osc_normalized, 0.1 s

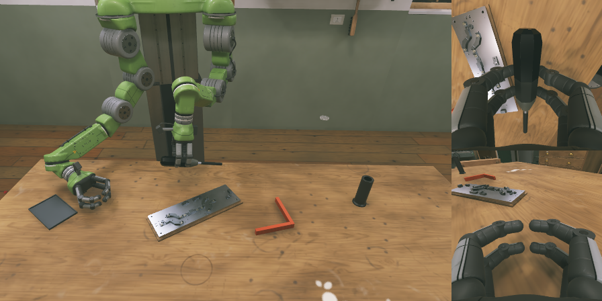R 502 -301 40, 70 67 -26, 69 -72 -1, 7, tips 18 -12 130, 18 11 131, -18 12 130, -18 -11 131. L 456 -25 133, 11 -14 -98, -99 -8 -9, 26, tips 18 20 146, 18 -22 146, -18 -22 146, -18 21 145. Base. Camera 1292 -64 717, -81 20 -55, 23 97 1

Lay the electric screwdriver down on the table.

[0.000, 0.000, 0.000, 0.000, 0.000, 0.000, 0.89, 0.000, 0.000, 0.000, 0.000, 0.000, 0.000, 0.000, 0.000, 0.000, 0.000, 0.000, 0.000, -0.082, -0.075, -0.077, 0.075, 0.036, -0.024, 0.81, 0.000, 0.000, 0.000, 0.000, 0.000, 0.000, 0.000, 0.000, 0.000, 0.000, 0.000, 0.000, 0.000, 0.000, 0.000]
